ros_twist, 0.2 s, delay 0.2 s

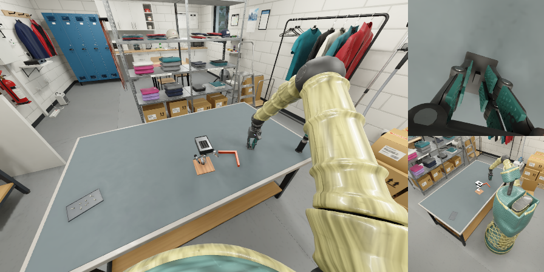R 842 -485 21, 1 0 -100, 33 95 0, 24. Base. Head -9 38. Camera 136 -15 711, 78 -12 -62, -15 -99 0

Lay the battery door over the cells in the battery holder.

twist: {linear: {x: 0.001, y: -0.002, z: 0.002}, angular: {x: 0.00, y: 0.00, z: 0.00}}
gripper: {position: 0.000}
cmd_vel: {linear: {x: 0.000, y: 0.000}, angular: {z: 0.00}}
head: {pan: 0.00, tilt: 0.00}
